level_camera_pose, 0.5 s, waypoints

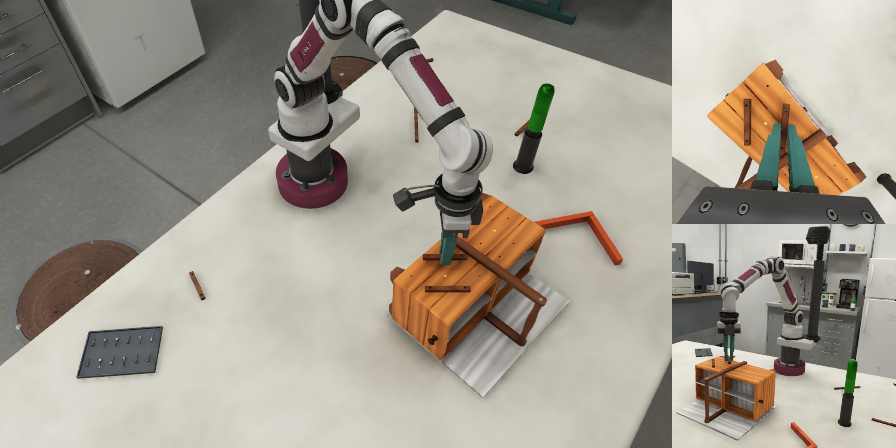R 146 744 525, -1 100 0, 4 0 100, 9. Camera 921, -5 78 63, 100 6 0
R536686381499600500504500600009

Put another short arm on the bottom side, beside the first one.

R536689381500600500504500600005
